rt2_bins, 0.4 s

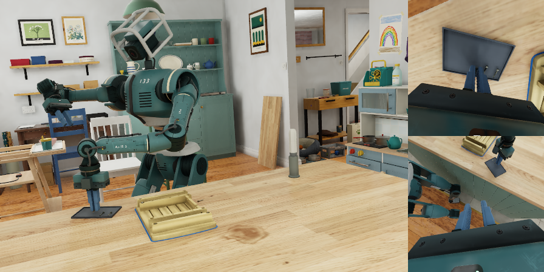R 375 -172 294, 0 64 -77, 97 17 15, 24. L 533 193 31, 0 0 -100, -50 87 0, 6. Base. Camera 1226 1255 447, -77 -62 -16, -61 79 -8

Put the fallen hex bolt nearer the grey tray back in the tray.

0 128 128 128 128 128 128 200 128 124 122 128 128 128 255 128 128 128
